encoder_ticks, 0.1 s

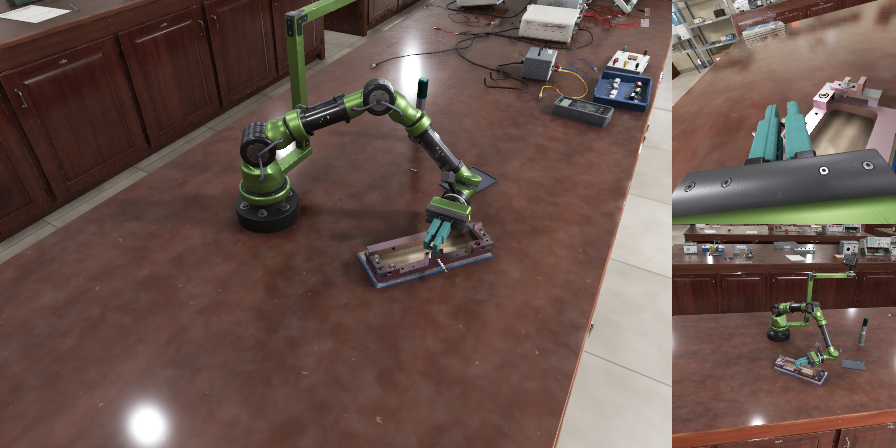R joints -36 64 -13 75 -91 114 -76, 459 30 837, 2 -98 -18, -100 -2 -3, 11. Camera 727 -774 1572, -42 65 -63, 85 53 -2
1637,2775,1904,2905,1007,3344,1181,11

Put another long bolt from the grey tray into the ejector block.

1637,2776,1905,2907,1008,3343,1186,0
